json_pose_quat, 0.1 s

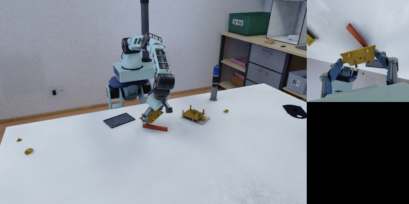R 561 -50 74, -55 0 -83, 42 -87 -27, 112. Base. Camera 1588 -421 663, -85 31 -43, 35 94 -1
{"arm": {"position": [0.561, -0.050, 0.074], "rotation": [0.073, -0.925, -0.247, 0.280], "gripper": 0.112}, "base": [0.000, 0.000, 0.000]}

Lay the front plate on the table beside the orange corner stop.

{"arm": {"position": [0.570, -0.035, 0.088], "rotation": [0.136, -0.876, -0.387, 0.252], "gripper": 0.099}}
